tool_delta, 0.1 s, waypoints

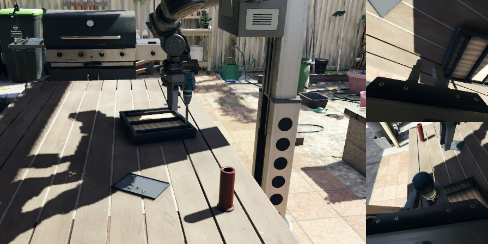R 24 341 1341, 15 64 -75, -98 -1 -20, 36. L -30 362 1160, 0 100 0, -35 0 94, 28. Base. Camera 543, 1 34 94, 100 -2 0

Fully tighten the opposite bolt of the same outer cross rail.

R500500499501500499464 L500500500500502501500 B500500500
